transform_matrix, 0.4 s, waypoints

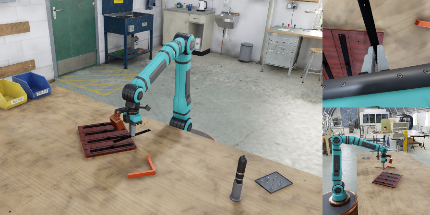R 649 18 96, 0 -1 -100, 33 95 -1, 7. Base. Camera 1671 808 858, -77 -47 -43, -54 84 5
matrix: -0.945 0.327 -0.005 0.649 0.327 0.945 -0.008 0.018 0.002 -0.009 -1.000 0.096; gripper: 0.007
base: 0.000 0.000 0.000

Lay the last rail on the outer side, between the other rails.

matrix: -0.813 0.583 -0.007 0.691 0.583 0.813 -0.012 -0.053 -0.001 -0.014 -1.000 0.081; gripper: 0.000
